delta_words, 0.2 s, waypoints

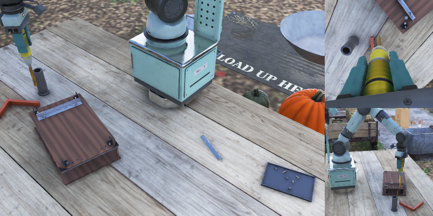R -457 578 980, 0 100 0, 2 0 -100, 36. Camera 871, -1 66 75, 100 1 0

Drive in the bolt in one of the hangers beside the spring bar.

R right 14 down 2 near 52 tipaway 0 close 36
